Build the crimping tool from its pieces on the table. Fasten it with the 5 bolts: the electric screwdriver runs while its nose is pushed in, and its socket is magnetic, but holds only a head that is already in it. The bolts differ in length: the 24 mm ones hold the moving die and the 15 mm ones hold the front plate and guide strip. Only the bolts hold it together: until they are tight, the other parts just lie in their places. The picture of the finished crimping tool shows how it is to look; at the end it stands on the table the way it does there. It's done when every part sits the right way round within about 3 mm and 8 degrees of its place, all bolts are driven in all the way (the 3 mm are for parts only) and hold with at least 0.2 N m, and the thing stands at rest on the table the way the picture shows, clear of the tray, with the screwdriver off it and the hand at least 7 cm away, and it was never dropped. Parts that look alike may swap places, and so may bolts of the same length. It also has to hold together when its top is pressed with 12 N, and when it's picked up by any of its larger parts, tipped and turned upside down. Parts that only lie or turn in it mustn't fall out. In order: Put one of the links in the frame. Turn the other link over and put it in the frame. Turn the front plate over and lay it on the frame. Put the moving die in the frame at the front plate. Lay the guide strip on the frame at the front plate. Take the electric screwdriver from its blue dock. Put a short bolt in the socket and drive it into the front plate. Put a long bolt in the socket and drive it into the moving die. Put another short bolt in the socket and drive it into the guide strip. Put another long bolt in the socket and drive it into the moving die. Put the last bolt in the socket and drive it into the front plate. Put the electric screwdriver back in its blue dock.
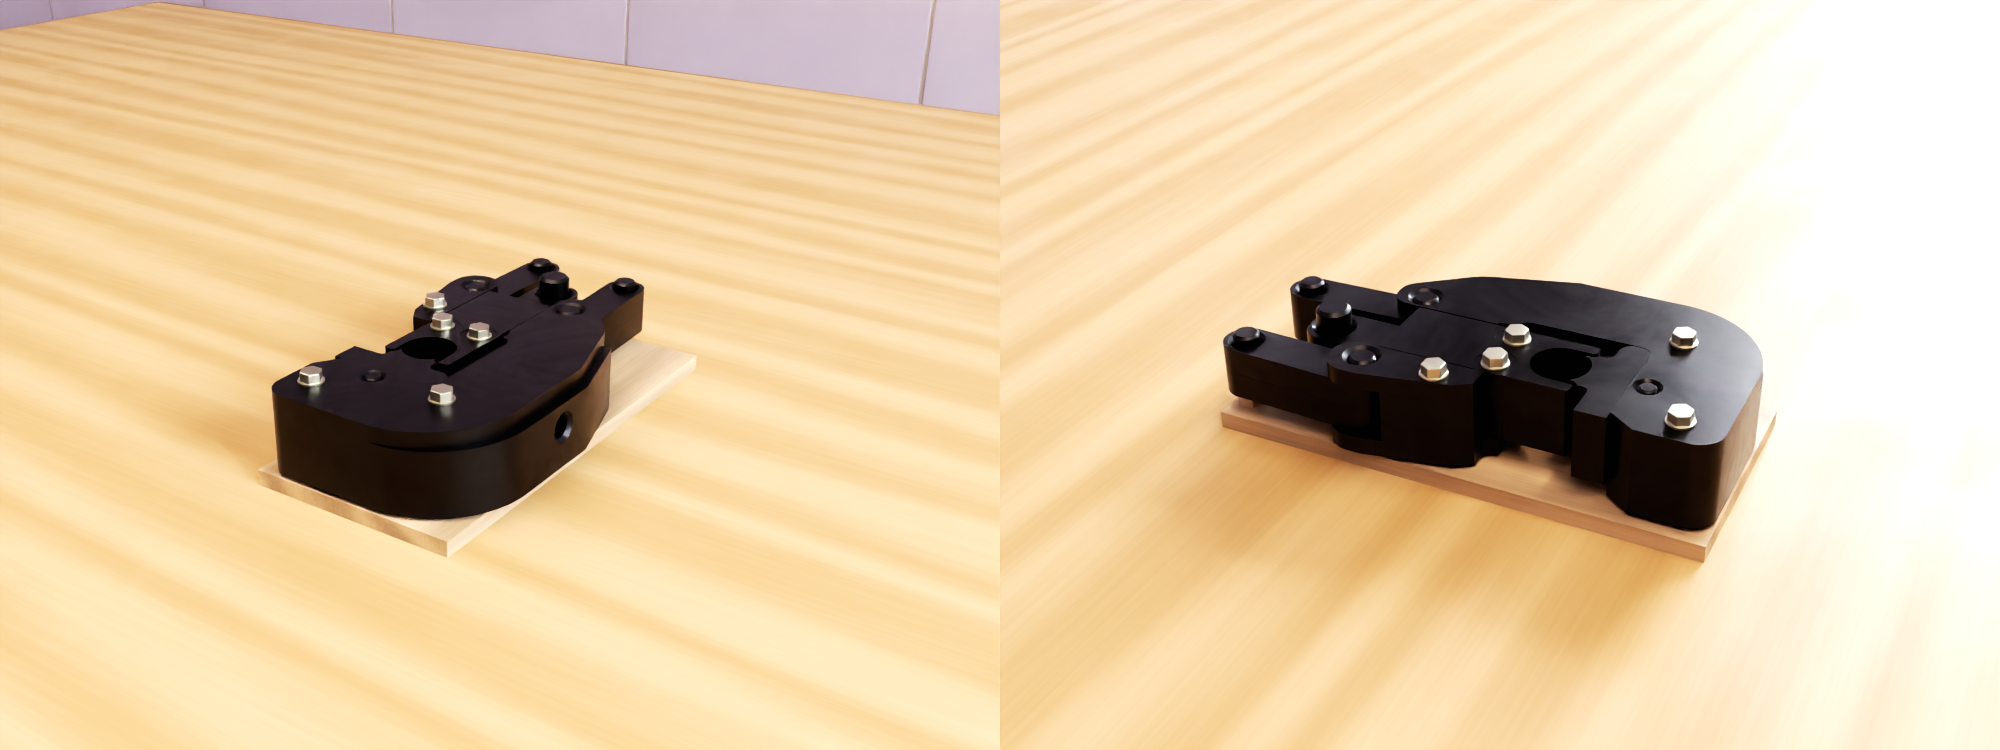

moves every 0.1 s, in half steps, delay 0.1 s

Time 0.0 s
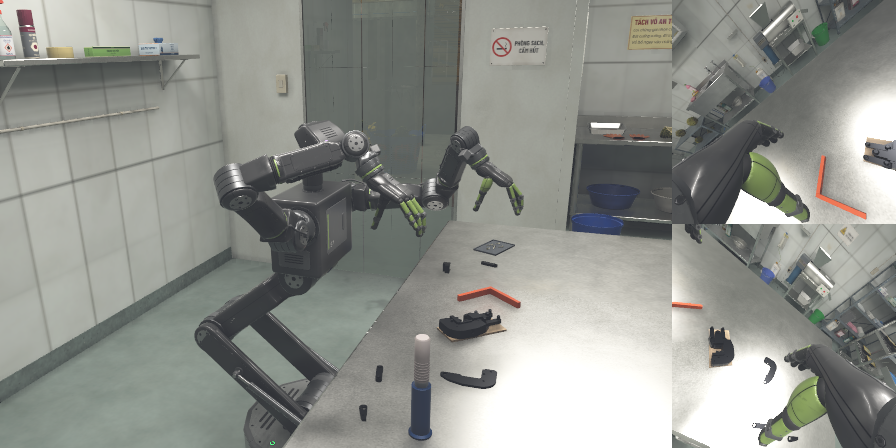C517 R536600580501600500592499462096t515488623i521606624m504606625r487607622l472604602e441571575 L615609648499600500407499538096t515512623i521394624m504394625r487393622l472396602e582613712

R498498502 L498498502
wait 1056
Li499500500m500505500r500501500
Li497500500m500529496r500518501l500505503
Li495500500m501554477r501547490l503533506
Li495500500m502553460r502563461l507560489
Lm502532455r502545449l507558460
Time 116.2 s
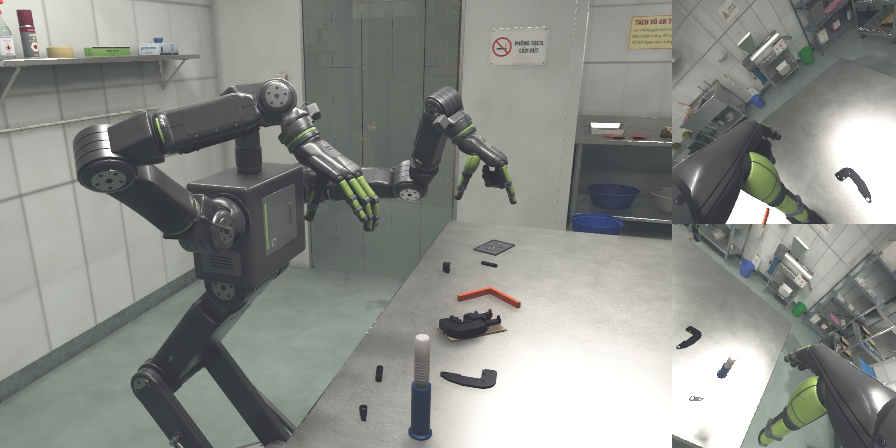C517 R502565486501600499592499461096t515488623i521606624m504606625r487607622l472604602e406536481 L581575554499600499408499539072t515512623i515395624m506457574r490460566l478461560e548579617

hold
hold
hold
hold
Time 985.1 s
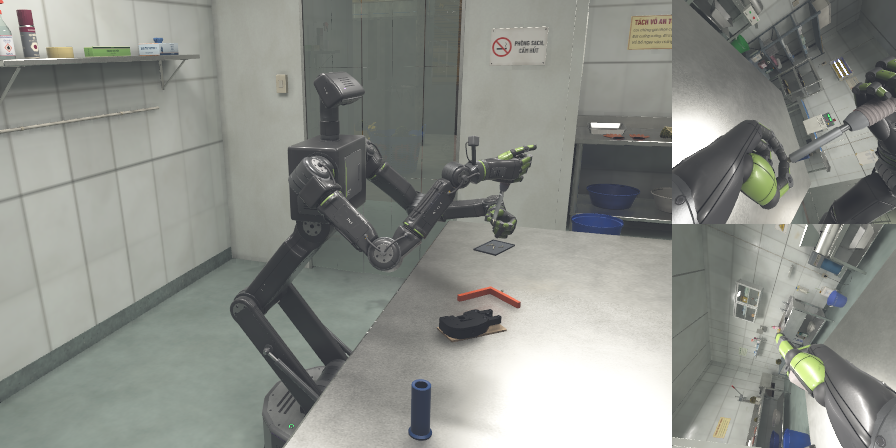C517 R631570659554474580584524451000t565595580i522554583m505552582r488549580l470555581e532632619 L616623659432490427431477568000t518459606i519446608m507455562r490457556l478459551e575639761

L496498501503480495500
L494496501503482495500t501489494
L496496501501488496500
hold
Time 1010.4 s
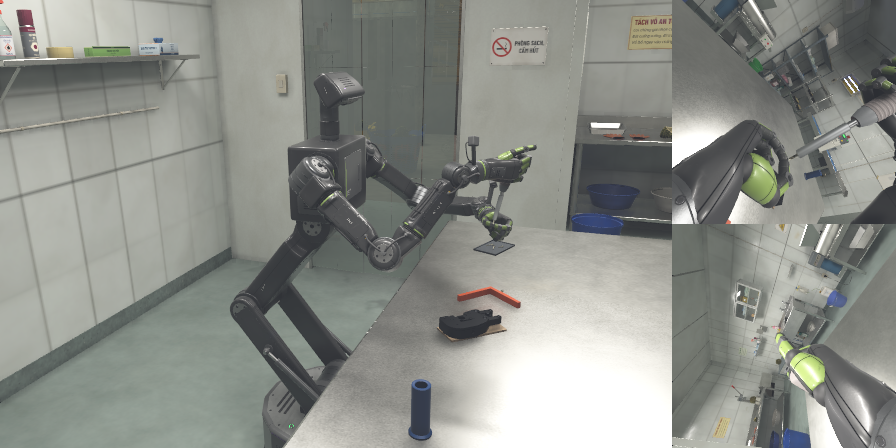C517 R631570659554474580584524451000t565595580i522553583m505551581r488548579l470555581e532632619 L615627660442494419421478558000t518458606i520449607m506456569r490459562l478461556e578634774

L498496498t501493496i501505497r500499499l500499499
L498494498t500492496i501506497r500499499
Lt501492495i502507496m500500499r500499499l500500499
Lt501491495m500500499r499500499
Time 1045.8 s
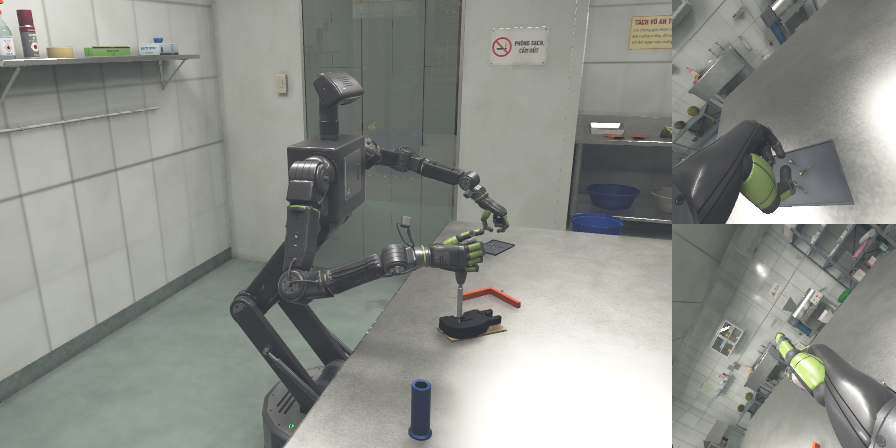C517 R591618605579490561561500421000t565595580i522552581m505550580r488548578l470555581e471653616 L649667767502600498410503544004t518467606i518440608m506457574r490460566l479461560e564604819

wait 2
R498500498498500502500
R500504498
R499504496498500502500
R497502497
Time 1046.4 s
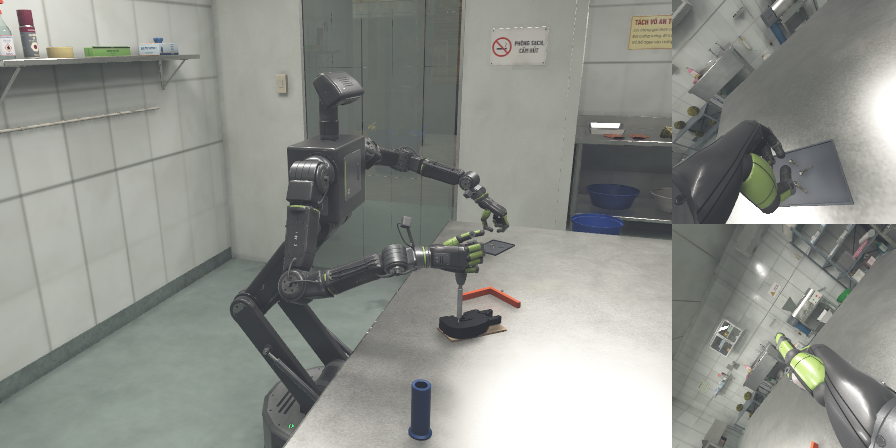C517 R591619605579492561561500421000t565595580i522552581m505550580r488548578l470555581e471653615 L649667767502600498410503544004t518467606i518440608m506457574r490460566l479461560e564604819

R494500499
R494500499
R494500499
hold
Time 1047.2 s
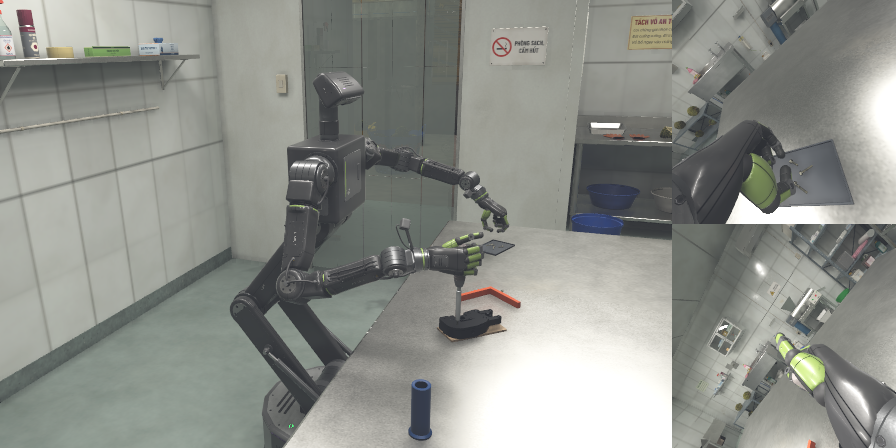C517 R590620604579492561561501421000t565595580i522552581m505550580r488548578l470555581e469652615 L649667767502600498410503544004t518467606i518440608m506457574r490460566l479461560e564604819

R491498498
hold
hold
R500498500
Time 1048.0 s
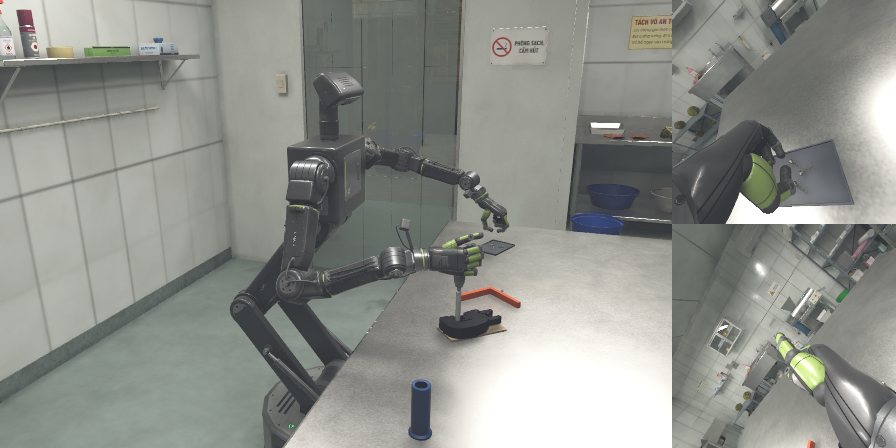C517 R590620604579492561561501421000t565595580i522551580m505550580r488548578l470555581e470652615 L649667767502600498410503544004t518467606i518440608m506457574r490460566l479461560e564604819

R498498500
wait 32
R498500500i500499498m500500498r500500498l501498498
R498506500
R496510501i500499497m500499497l500498498
R496512499r500499498l500498498
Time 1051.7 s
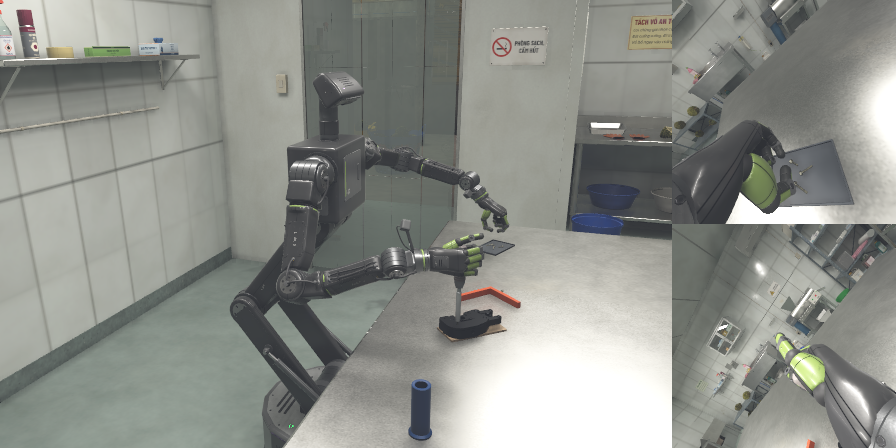C517 R591622605579492561561501421000t565595580i522551580m505550579r488548577l471553579e469653615 L649667767502600498410503544004t518467606i518440608m506457574r490460566l479461560e564604819

R498512498i500499497m500499497r500499497l500499499
R498514500m500499497l500499499
R500512500i500499497r500499497l500499499
R500510498m500499497
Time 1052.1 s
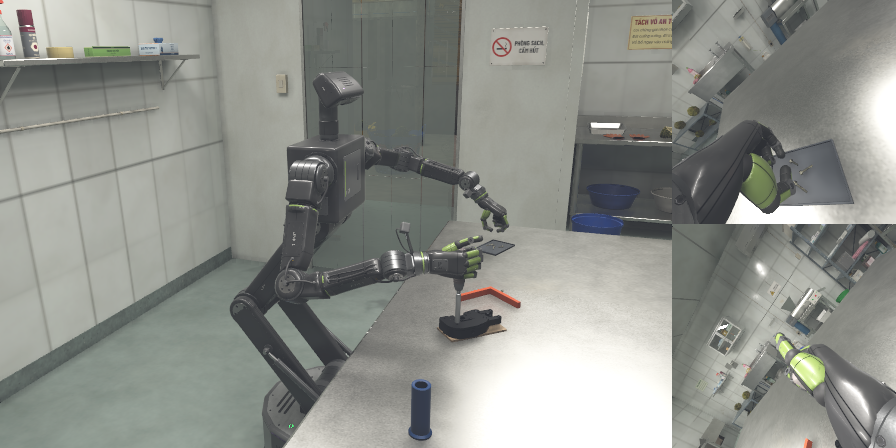C517 R590623605579493561561500421000t565595580i522551579m505549578r488547577l470551578e469652615 L649667767503600498410503544004t518467606i518440608m506457574r490460566l479461560e564604819

R500510498i500499497l500499499
Rm500499497r500499497l500499499
R498512498
Ri500499497l500499499
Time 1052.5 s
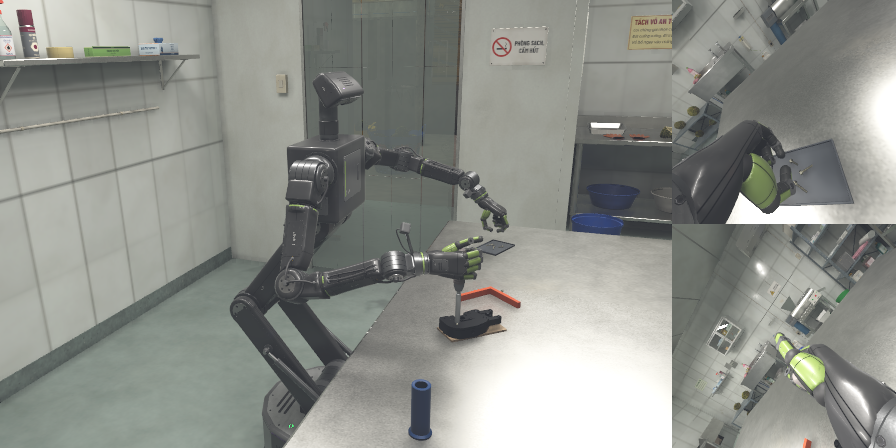C517 R590623605579493561561500421000t565595580i522550579m505549578r488547576l470550576e469652615 L649667767503600498410503544004t518467606i518440608m506457574r490460566l479461560e564604819

Rm500499496
R500510498
R500512498i500499497l501499499
hold
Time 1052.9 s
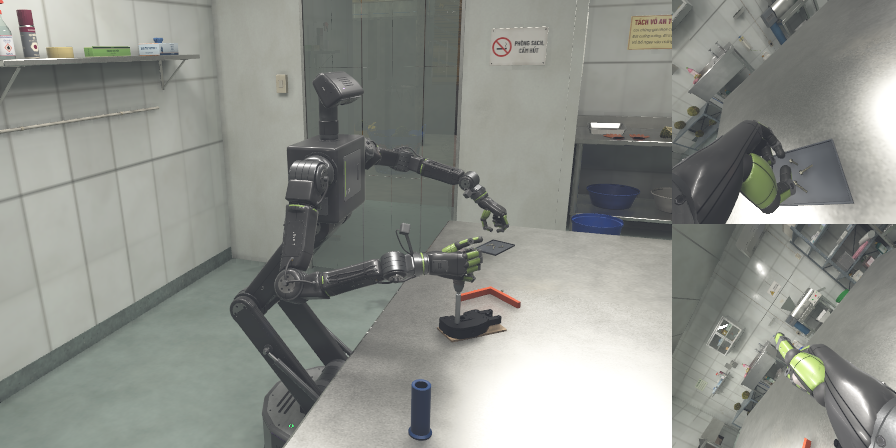C517 R590624605579493561561500421000t566595580i522550578m505548577r488546576l470550576e468652615 L649667767503600498410503544004t518467606i518440608m506457574r490460566l479461560e564604819

Rr500499497
R498512498
Rl500499499
Ri500499497
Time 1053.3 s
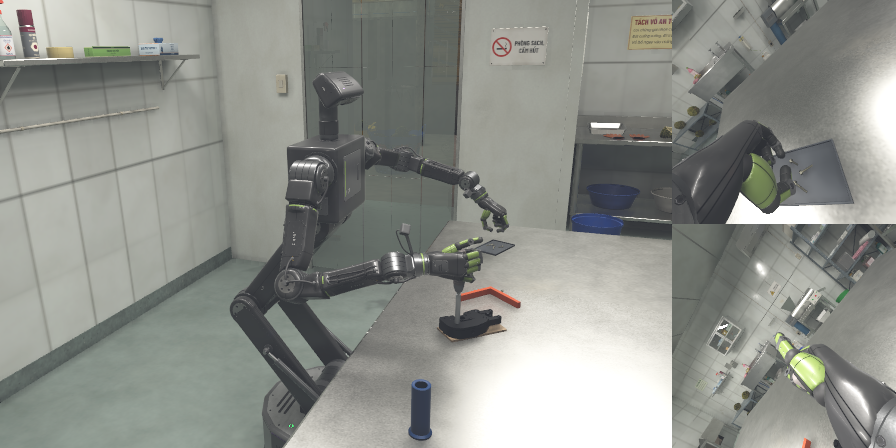C517 R590624605579493561561499421000t566595580i522550578m505548577r488546576l471549576e468652615 L649667767503600498410503544004t518467606i518440608m506457574r490460566l479461560e564604819

hold
R500512498
Rl500499499
hold
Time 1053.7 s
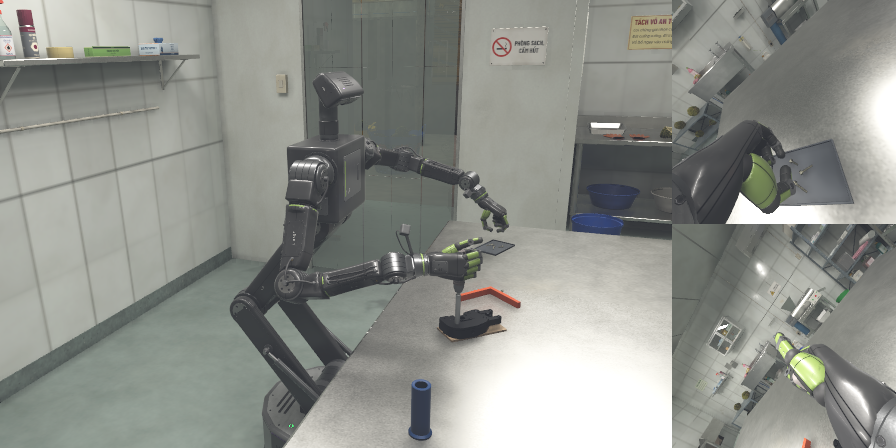C517 R590624605579493561561499421000t566595580i522550578m505548577r488546576l471548575e468652615 L649667767503600498410503544004t518467606i518440608m506457574r490460566l479461560e564604819

hold
R498512498
hold
hold
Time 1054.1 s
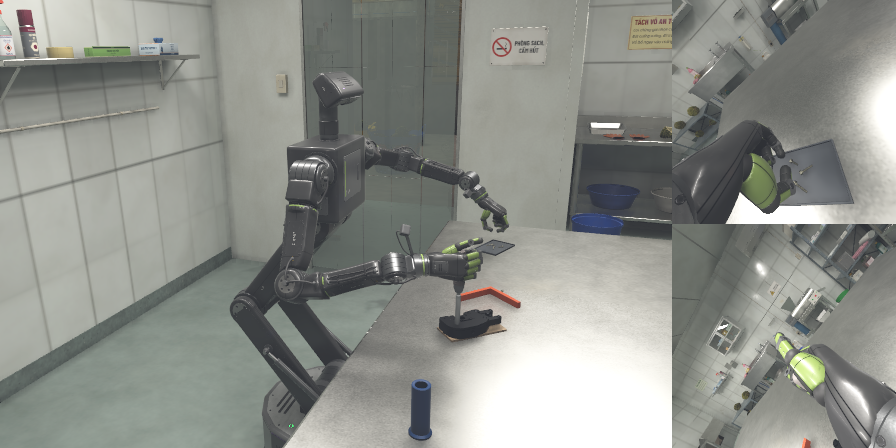C517 R590624605579493561561500421000t566595580i522550578m505548577r488546576l471548575e468652615 L649667767503600498410503544004t518467606i518440608m506457574r490460566l479461560e564604819

hold
R498512498
hold
hold
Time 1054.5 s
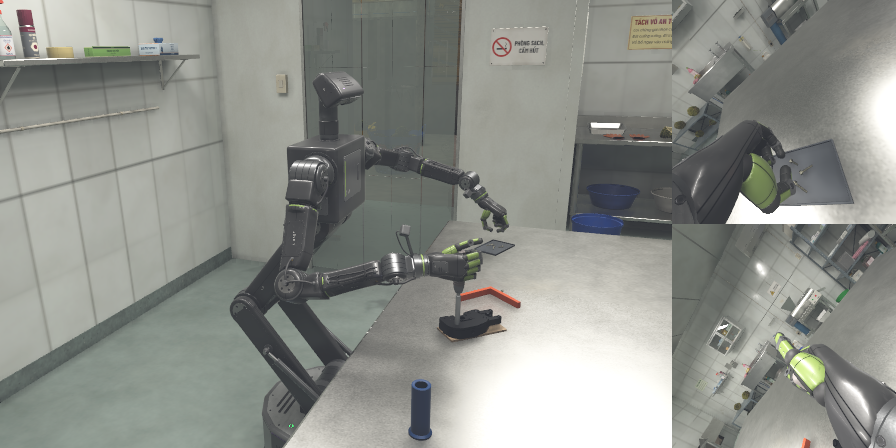C517 R590625605579493561561499421000t566595580i522550578m505548577r488546576l471548575e468652615 L649667767503600498410503544004t518467606i518440608m506457574r490460566l479461560e564604819

hold
R500512498l500499498
Ri500499496m500500496r500500497
Rr500500496
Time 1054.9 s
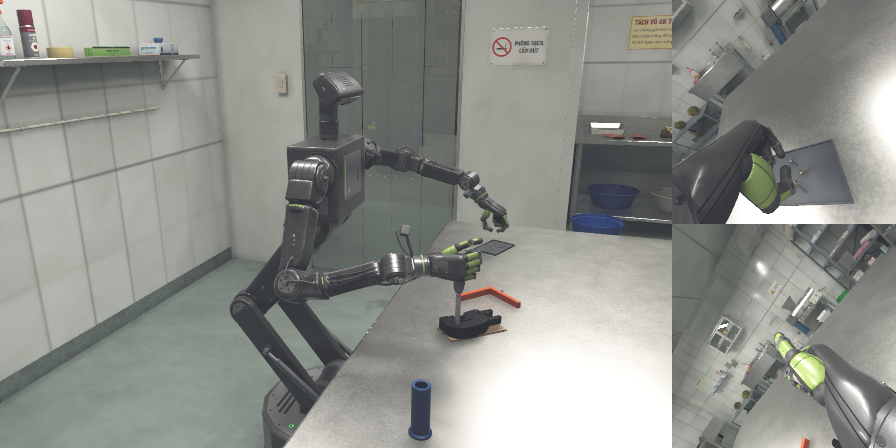C517 R590625605578493562562499421000t566594580i522548578m505546577r488544575l471547575e468652615 L649667767503600498410503544004t518467606i518440608m506457574r490460566l479461560e564604819

R498512498m500500496
hold
hold
Rm500500496
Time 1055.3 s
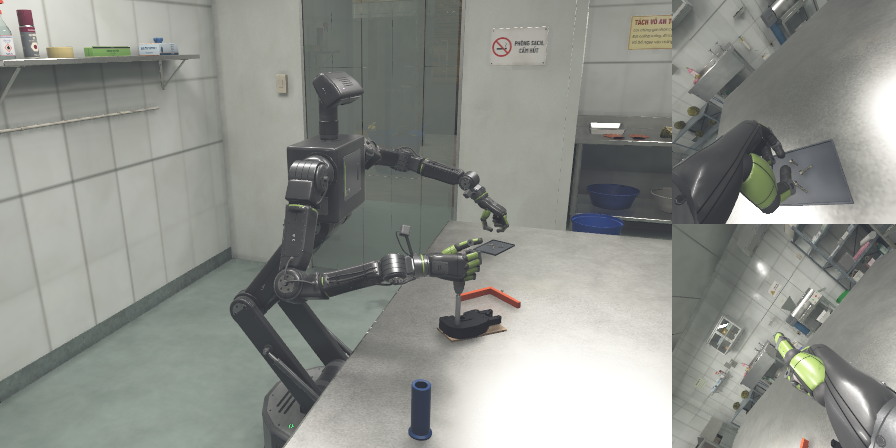C517 R590625604579494561561499421000t566594580i522548577m505546576r488544575l471547575e468652615 L649667767503600498410503544004t518467606i518440608m506457574r490460566l479461560e564604819

hold
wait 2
Re496500499
hold
Rr500500497
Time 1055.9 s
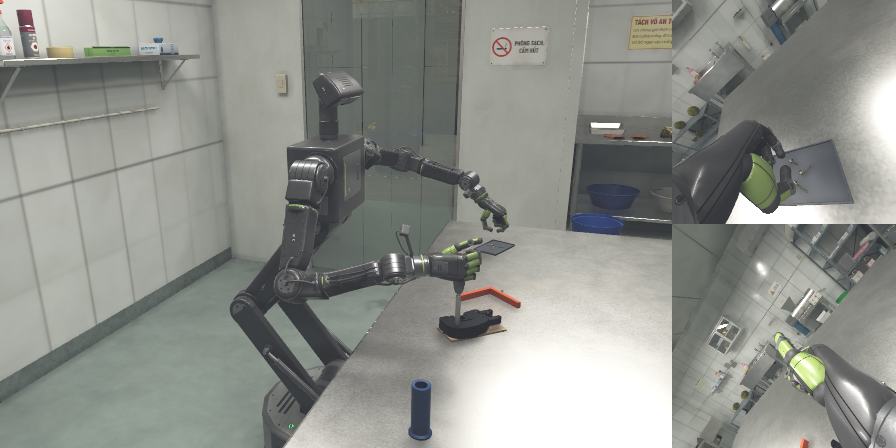C517 R590625604579494561561499421000t566594580i522548577m505546576r488544575l471547575e468652614 L649667767503600498410503544004t518467606i518440608m506457574r490460566l479461560e564604819

hold
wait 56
R500508500i500499497
R500494500
R500476502m500500497
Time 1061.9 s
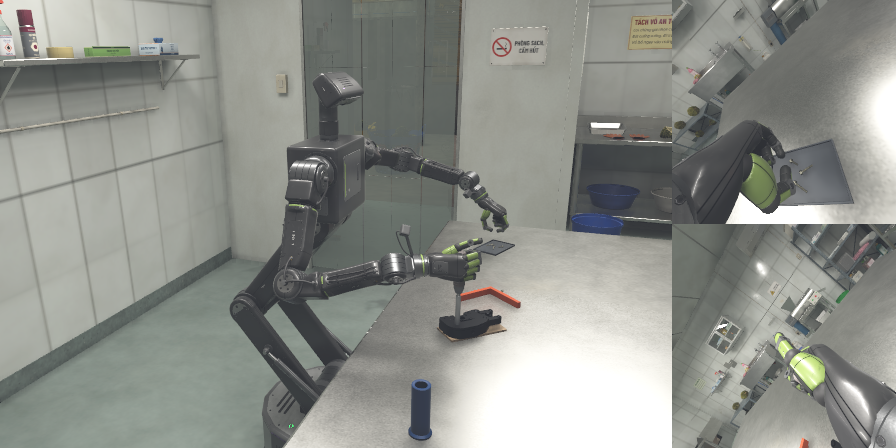C517 R590624604579494561561499421000t566594580i522547577m505545576r488544575l471547575e468652614 L649667767503600498410503544004t518467606i518440608m506457574r490460566l479461560e564604819

R509456512506498499500
R519436529508494498500r500500498
R533434548509492502500
R545438562509490502500i500500498
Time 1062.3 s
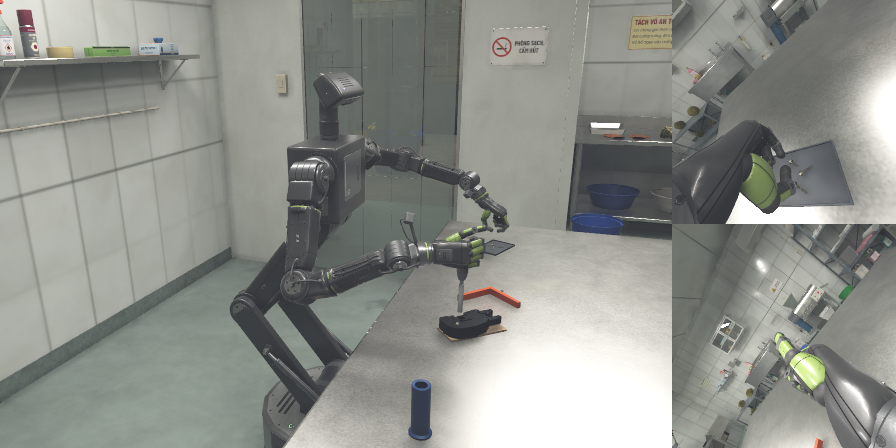C517 R594615609577491563564502423000t566594580i522547577m505545576r488544575l471547575e473652614 L649667766502600498410503544004t518467606i518440608m506457574r490460566l479461560e564604819

R548438569511488502500
R547440572511488502500
R544438570509488502500
R544436568509488502500
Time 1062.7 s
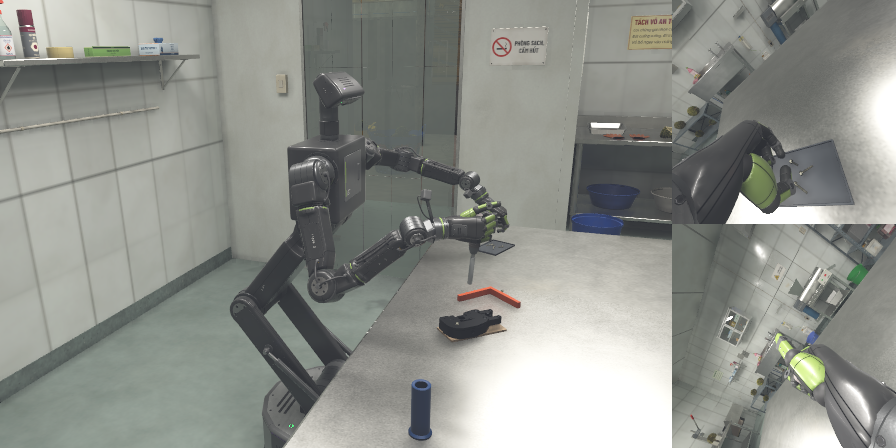C517 R606601626570486570571510430000t566595580i522547577m505545576r488544575l471547575e495654620 L649667767502600498410503544004t518467606i518440608m506457574r490460566l479461560e564604819

R543438566509488504500l500500499
R546440568509488504500 L498502498
R546440570509488502500e577466505 L496514499502496500500
R546440570509488502500e570456493 L496530499502492500500
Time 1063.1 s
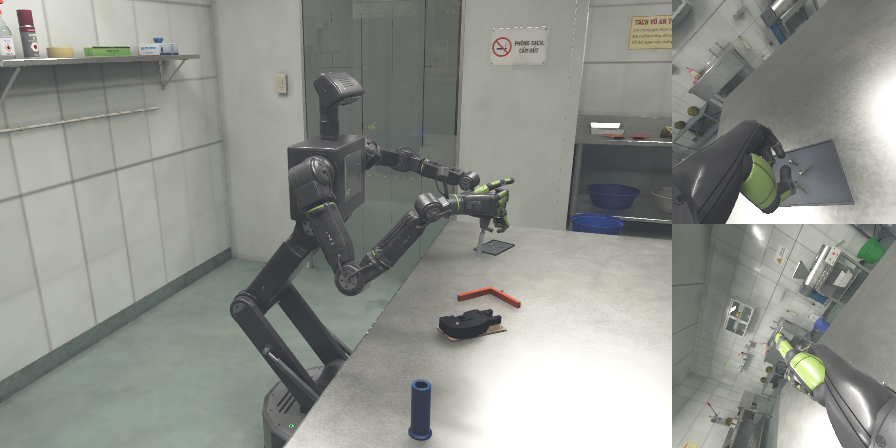C517 R616588642564482575577516438000t566595580i522547577m505545576r488544575l471547575e513649624 L649669767502600498410503543004t518467606i518440608m506457574r490460566l479461560e564605819

R545438566509488502500e565448481 L497544497500492500500
R545440566509488502500e565442477 L498550498500492500500
R544444560507488503500e559440479 L496544499500494500500
R538452553507490503500e551444489 L498530498500496498500
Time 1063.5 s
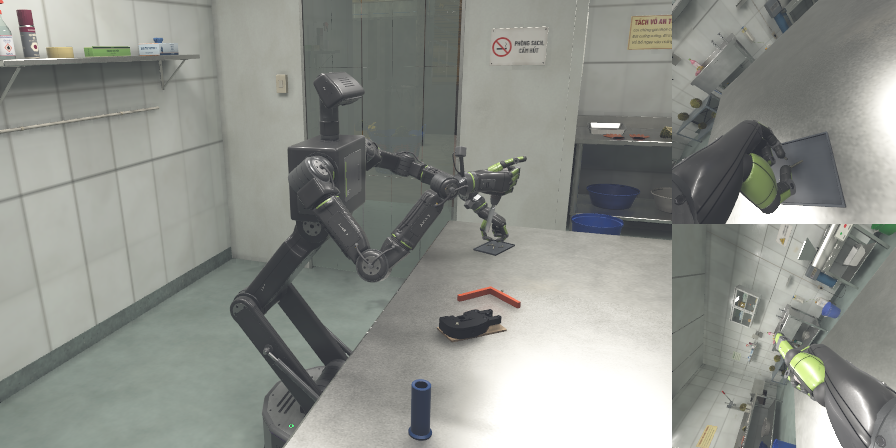C517 R625577655558479579581520446000t566595580i522547577m505545576r488544575l471547575e524640621 L649678767502600498408502538004t518467606i518440608m506457574r490460566l479461560e564608818

R526462541507492503500e537454492 L498522498
R517474529e525466492 L498516498
R507484511500498500500 L496508499
hold
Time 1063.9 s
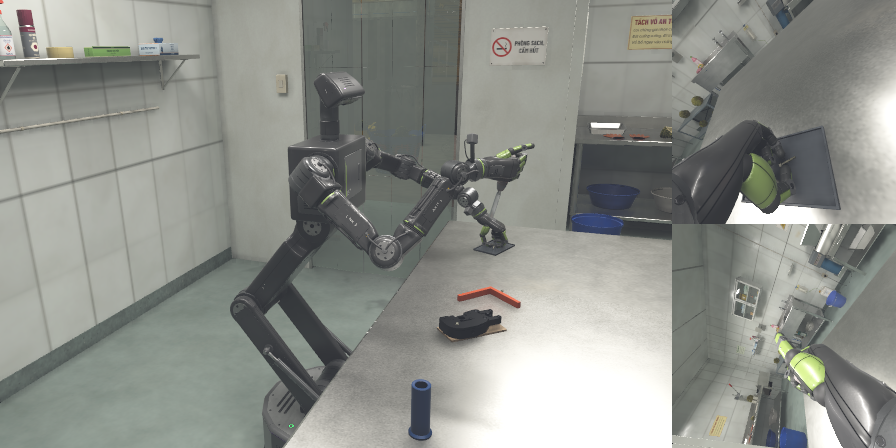C517 R631569664554476581584523451000t566595580i522547577m505545576r488544575l471547575e533630619 L649683767503600498407503537004t518467606i518440608m506457574r490460566l479461560e564611816

R496498499
hold
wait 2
L498498498
L498500498
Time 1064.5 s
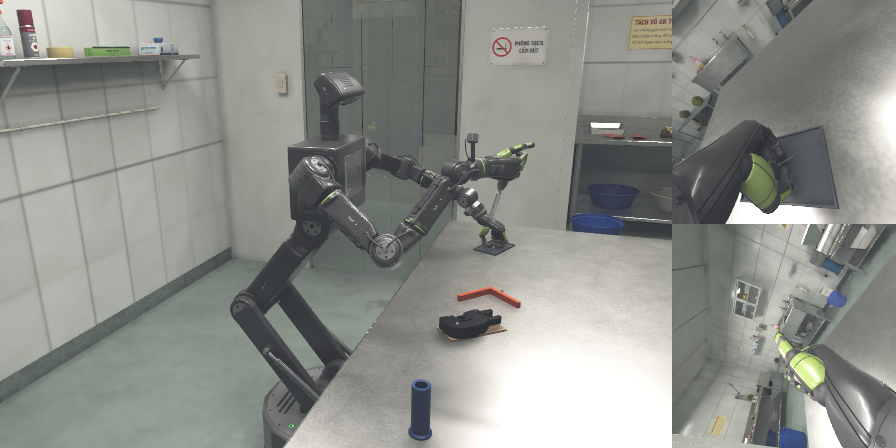C517 R631569664554476581584523451000t566595580i522547577m505545576r488544575l471547575e533630619 L649684766503600498407503537004t518467606i518440608m506457574r490460566l479461560e564611816

L498502498
L498504498
R498498498
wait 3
Lt500500502i500499501
hold
Lt499500502
Le495514497
Lt500500501i500501500
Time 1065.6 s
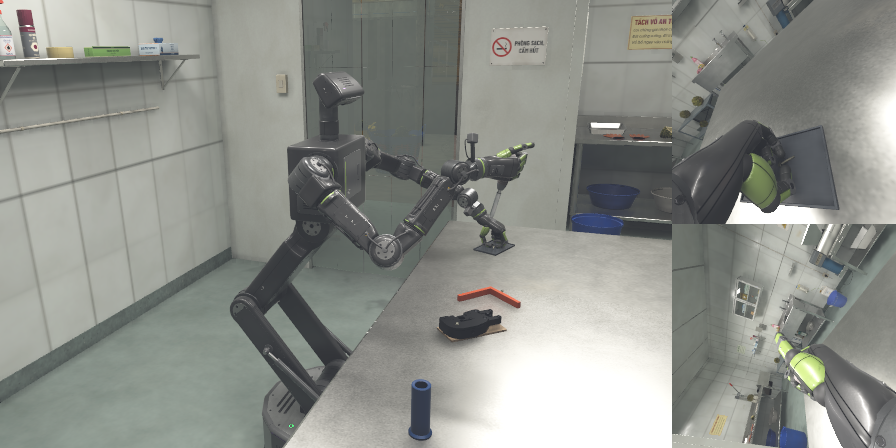C517 R631570664554476581584523451000t566595580i522547577m505545576r488544575l471547575e533630619 L649683766503600498407503537003t517466606i518439608m506456574r490460566l479461560e564612816

Lt500497499i500503499m500500499r500500499l500500499
Lt501495497i501506497m500500497r500500497l500500497
Lt501494497i501506497l501500497
Lm500500497r500500497
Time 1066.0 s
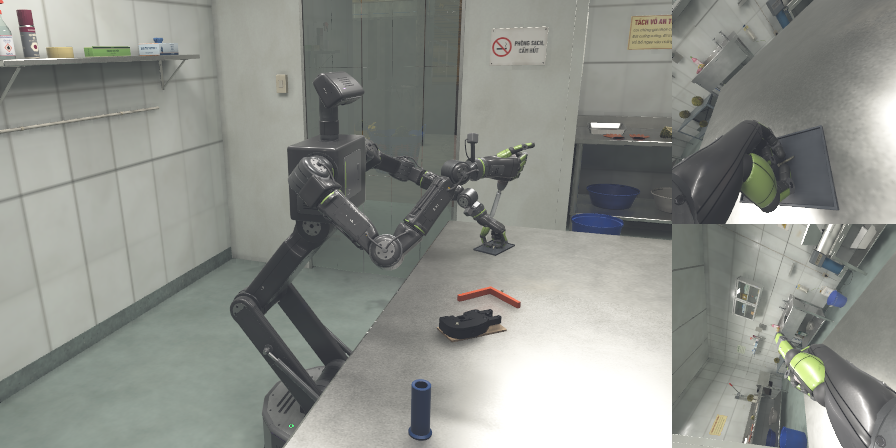C517 R631570664554476581584523451000t566595580i522547577m505545576r488544575l471547575e533630619 L649684766503600498407503537000t517464605i519442607m506456573r490460565l479461558e564613816

Lt500497500m500500497r500500497l501499497
Lt500500501i500500501m500500497
Lm500500497r500499497
Lt500500501i500501501l500499499
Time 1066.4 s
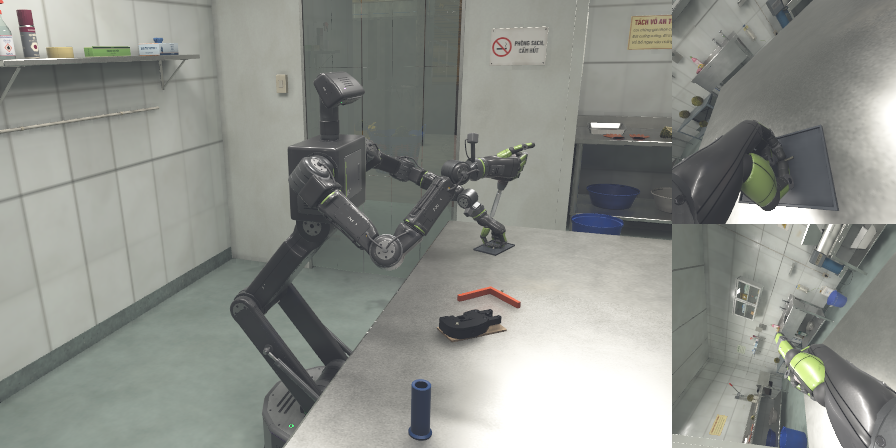C517 R631570664554476581584523451000t566595580i522547577m505545576r488544575l471547575e533630619 L649684766503600498407503537000t518460604i519445605m507456568r490460561l479460555e564613816

Lr500499499
Lt500499500r500499500
Li500502500
hold
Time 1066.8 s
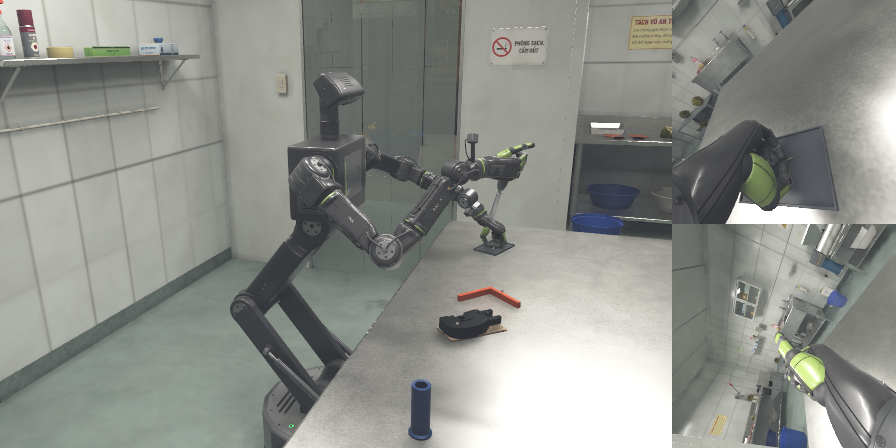C517 R631570663554476581584523451000t566595580i522547577m505545576r488544575l471547575e533630619 L649684766503600498407504537000t518461605i519445606m507456567r490459560l479459554e564613816

Lm500500501
Lt500498500
hold
hold
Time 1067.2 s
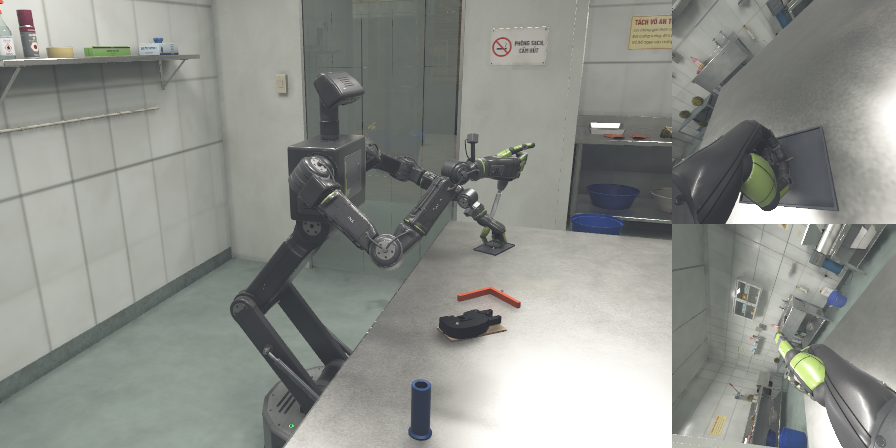C517 R631570663554476581584523451000t566595580i522547577m505545576r488544575l471547575e533630619 L649684766503600498407504537000t518460605i519446606m507457567r490459560l479459554e564613816

L496498501
L496490501i500502500
L496480499
L498470498i500503499
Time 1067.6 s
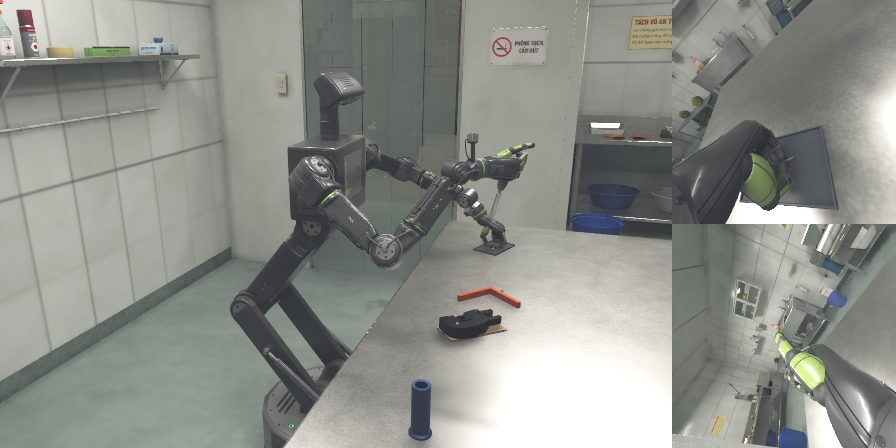C517 R631570664554476581584523451000t566595580i522547577m505545576r488544575l471547575e533630619 L649683766503600498407503537000t518460605i519446607m507457568r490459560l479459554e564612816

L498468498t501497499i501504498
L498468498m500499499r500499499
L498476498t501496498i501505498m500499498l500500499
Lt501495497i501505497r499499498
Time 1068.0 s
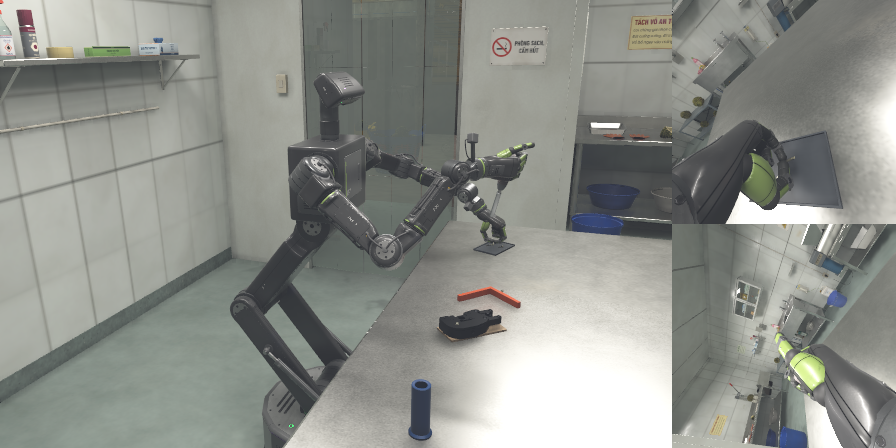C517 R631570664554476581584523451000t566595580i522547577m505545576r488544575l471547575e533630619 L649677766503600498407503537000t518460605i519446607m507456567r490458559l479459554e563609818

Li501506497m500500497r499499498l500499498
Lr500499498
L498496498m500499498r500499498
Ll500500499
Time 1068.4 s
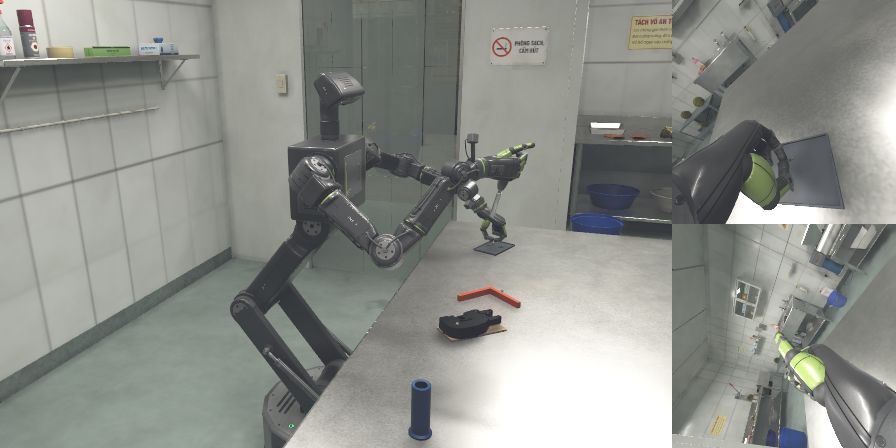C517 R631570664554476581584523451000t566595580i522547577m505545576r488544575l471547575e533630619 L649677766503600498407503537000t518460605i519447607m507456564r490457557l479458552e563609818

hold
Lm500500499
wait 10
Lt500494498
hold
hold
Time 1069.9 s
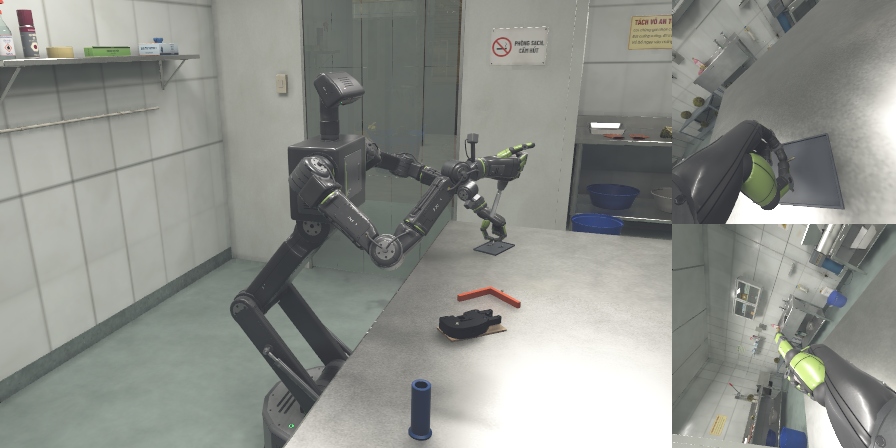C517 R631570664554476581584523451000t566595580i522547577m505545576r488544575l471547575e533630619 L649677766503600498407503537000t518460606i519447608m507455562r490457556l478459551e563609818

Li501506496
hold
hold
hold
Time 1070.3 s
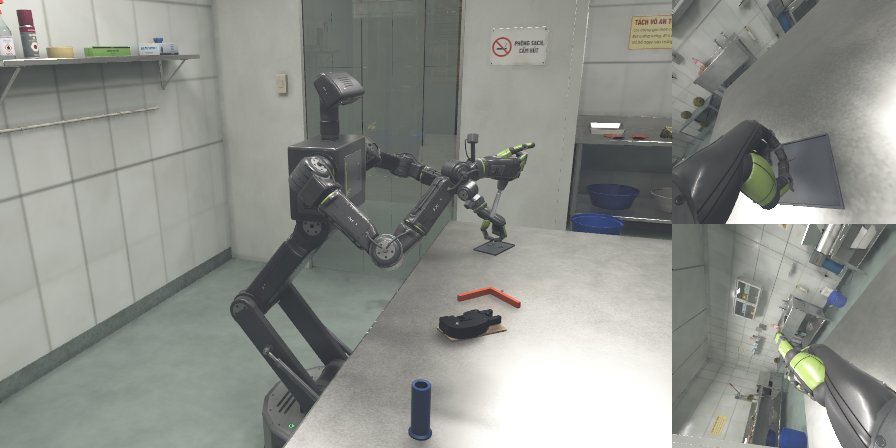C517 R631570664554476581584523451000t566595580i522547577m505545576r488544575l471547575e533630619 L649677766503600498407503537000t518460606i519446608m507455562r490457556l478459551e563609818

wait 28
Li501506495
hold
Lt501495497
hold
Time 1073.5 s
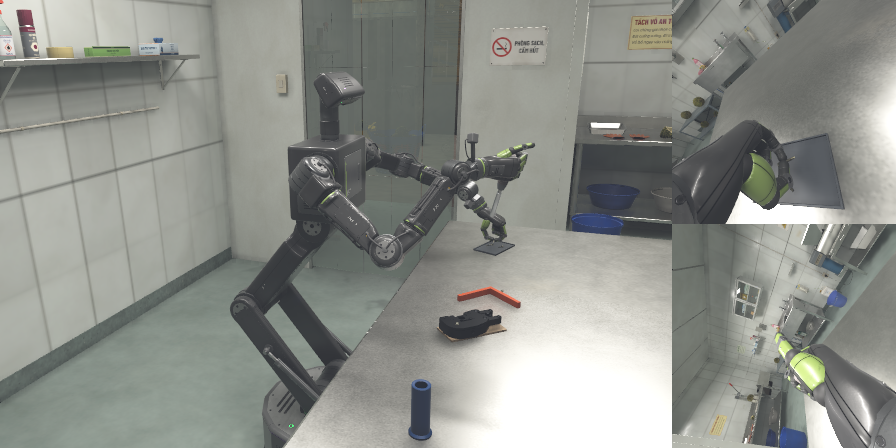C517 R631570664554476581584523451000t566595580i522547577m505545576r488544575l471547575e533630619 L649677766503600498407503537000t518460606i519446607m507455562r490457556l478459551e563609818

hold
hold
Lt500495498
hold
hold
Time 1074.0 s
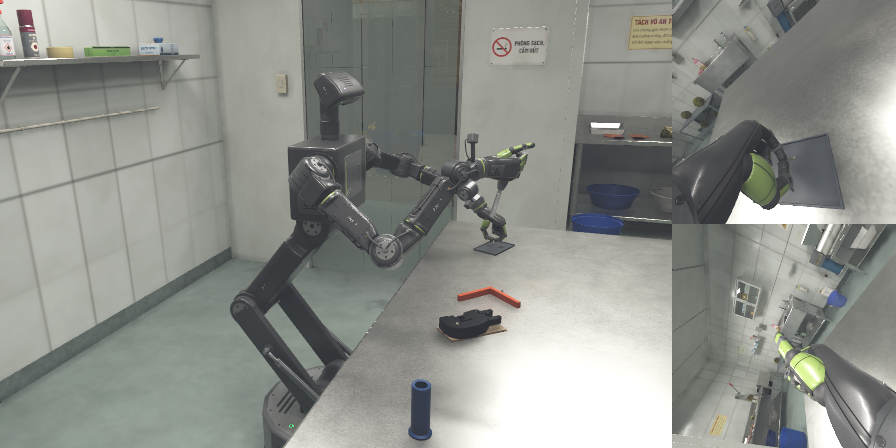C517 R631570664554476581584523451000t566595580i522547577m505545576r488544575l471547575e533630619 L649677766503600498407503537000t518460606i519446607m507455562r490457556l478459551e563609818

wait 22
Lt500496498
hold
hold
hold
hold
hold
hold
hold
hold
hold
Li502507495
L494492491502504498500t501491496i502511493m500500501
L490486482501510494500t502488494i503513491
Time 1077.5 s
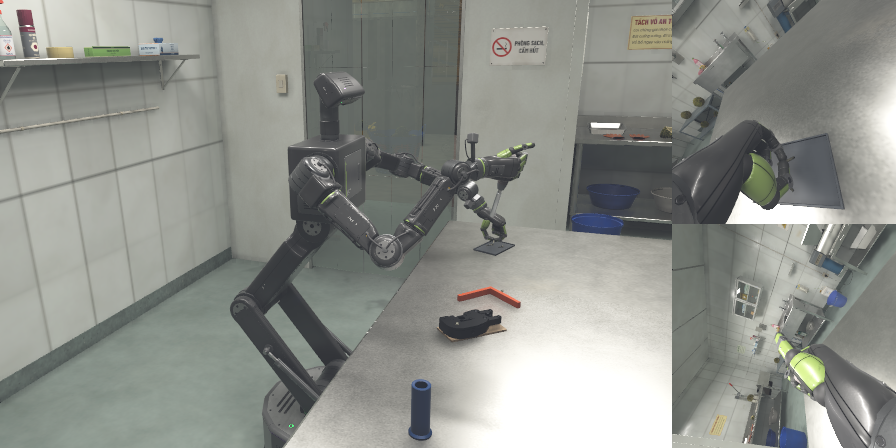C517 R631570664554476581584523451000t566595580i522547577m505545576r488544575l471547575e533630619 L649677766503600498407503537000t518460606i519446607m507455562r490457556l478459551e563609818

L485480471499518488500
L483476459500526484500i502513490
L479474451500530482500m500500499
L476472448500532482500
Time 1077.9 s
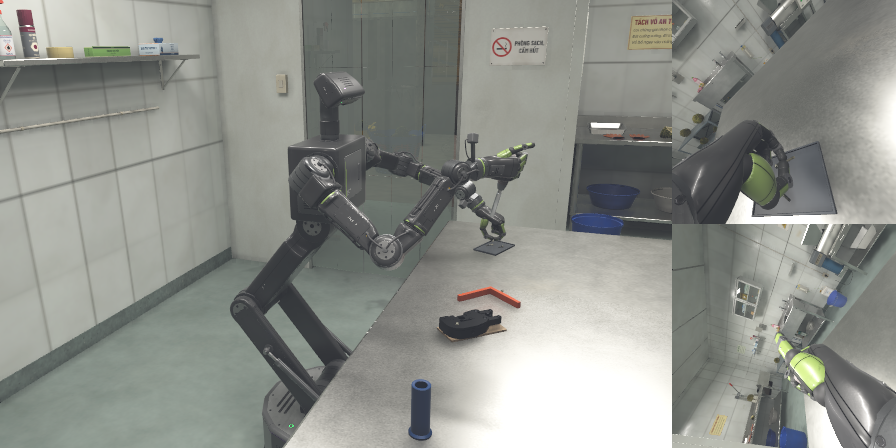C517 R631570664554476581584523451000t566595580i522547577m505545576r488544575l471547575e533630619 L646672759512599498415512551000t518459606i519447607m507455563r490457556l478459551e562608819

L476470448500532482500
L476470448500532480500
L478470448500532480500
L476472448500532480500
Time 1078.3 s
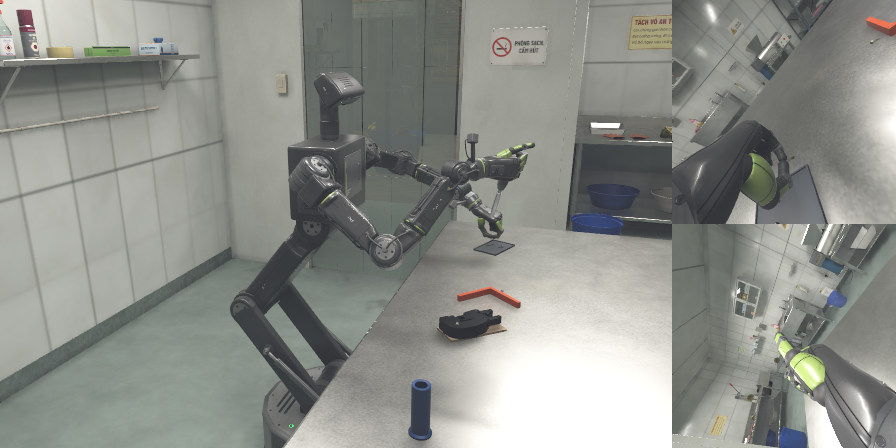C517 R631570663554476581584523451000t566595580i522547577m505545576r488544575l471547575e533630619 L643667749524597494430522568000t518459606i519447607m507455562r490457556l478459551e561607820

L478472446500532480500
L478474446500532482500
L478472446500532482500
L478472449502532479500
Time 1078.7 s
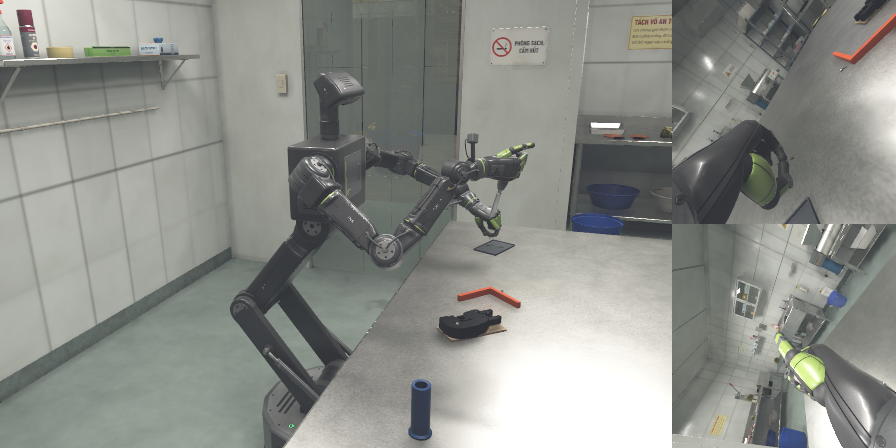C517 R631570664554476581584523451000t566595580i522547577m505545576r488544575l471547575e533630619 L639662737536592487452530582000t518459606i519447607m507455562r490457556l478459551e562607819

L478472448500532480500
L478474446500532480500
L478474446500532480500
L478474448500534482500
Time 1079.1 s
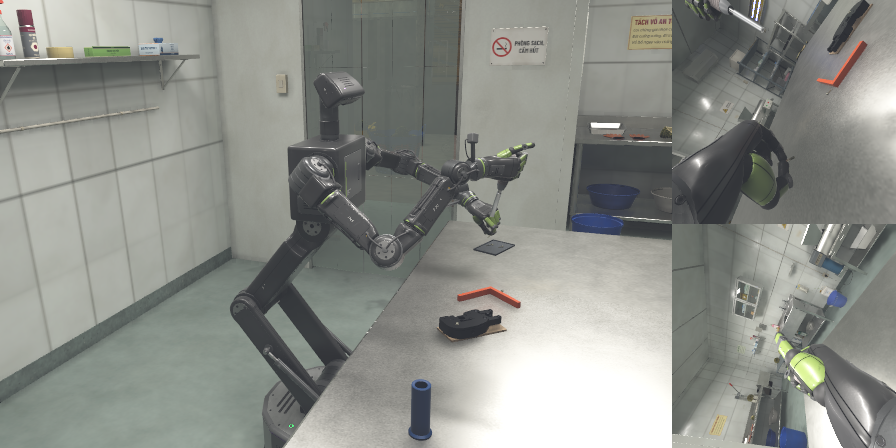C517 R631570664554476581584523451000t566595580i522547577m505545576r488544575l471547575e533630619 L635655724547585477481535592000t518459606i519447607m507455562r490457556l478459551e566606817

L478472449502534481500
L478472449502532479500
L478472448500532480500
L478472448500532480500
